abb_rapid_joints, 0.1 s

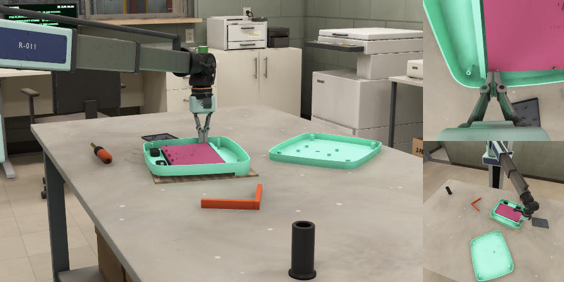R joints -33 81 211 211 -4 -84 -46, 780 448 39, -2 -7 -100, -98 20 0, 0. Torso joints 675. Base. Camera 56 -1239 473, 40 89 -23, 91 -41 -1
MoveAbsJ [-32.6,80.9,211.4,211.4,-3.6,-83.7,-45.7], vmax, fine, tool0;
g_MoveTo 0.0;
Set_torso [675.0];
Set_base [0.0,0.0,0.0];

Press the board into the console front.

MoveAbsJ [-32.5,80.8,211.1,211.1,-3.3,-83.4,-45.8], vmax, fine, tool0;
Set_base [0.0,0.1,0.0];
